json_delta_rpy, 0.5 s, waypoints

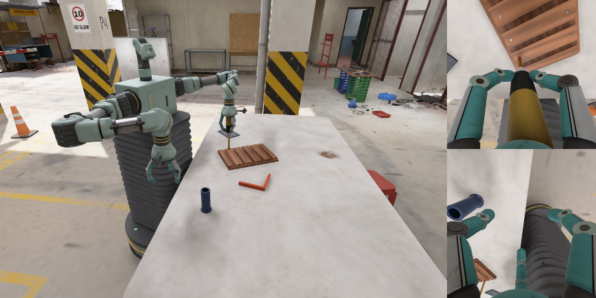R 410 -340 169, -1 0 -100, -100 7 1, 96, tips 0 -56 147, 48 28 147, -49 28 147. L 405 226 158, 4 -4 -100, 80 -60 6, 30, tips 0 23 145, 18 -11 145, -21 -13 146. Base. Camera 981 -919 702, -42 78 -47, 88 47 0

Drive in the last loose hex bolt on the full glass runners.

{"right": {"position": {"x": 0.6, "y": 0.2, "z": -0.3}, "rotation": {"roll": 0.2, "pitch": 0.0, "yaw": 0.0}, "grip": 0.68, "thumb": {"thumb_x": 0.0, "thumb_y": -0.2, "thumb_z": 0.0}, "index": {"index_x": 0.3, "index_y": 0.1, "index_z": 0.0}, "middle": {"middle_x": -0.3, "middle_y": 0.1, "middle_z": 0.0}}, "left": {"position": {"x": 0.4, "y": -0.2, "z": -12.2}, "rotation": {"roll": -0.1, "pitch": 0.2, "yaw": 0.0}, "grip": 0.11, "thumb": {"thumb_x": 0.0, "thumb_y": -30.6, "thumb_z": -18.7}, "index": {"index_x": -36.0, "index_y": 21.0, "index_z": -29.0}, "middle": {"middle_x": 39.0, "middle_y": 24.0, "middle_z": -31.0}}, "base": {"forward": 0.0, "left": 0.1, "turn_left": 0.0}}
